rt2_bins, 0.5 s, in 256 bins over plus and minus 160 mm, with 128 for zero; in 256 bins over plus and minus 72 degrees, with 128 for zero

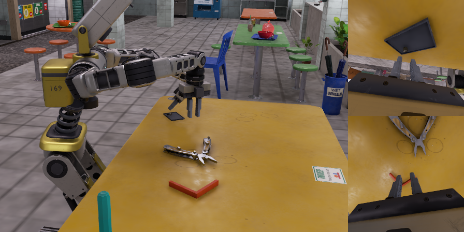R 459 -201 242, 0 0 -100, 93 35 0, 22. L 422 441 56, -57 25 -78, -41 -91 0, 23. Base. Camera 271 -1623 747, 7 94 -34, 100 -7 1

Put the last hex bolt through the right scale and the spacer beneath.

0 128 128 128 128 128 128 204 126 133 118 128 128 124 203 128 128 128
